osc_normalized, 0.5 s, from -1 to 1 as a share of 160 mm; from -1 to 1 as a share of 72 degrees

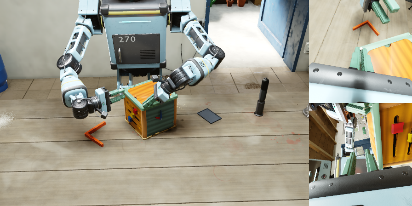R 512 -62 243, -52 85 1, -1 1 -100, 24. L 561 48 212, 0 -75 -66, -100 -2 1, 6. Base. Camera 1756 80 1049, -82 1 -57, 2 100 -2

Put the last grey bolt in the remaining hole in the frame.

[0.000, 0.000, 0.000, 0.000, 0.000, 0.000, 0.57, 0.000, -0.004, -0.017, 0.000, 0.000, 0.000, 1.00, 0.000, 0.000, 0.000]
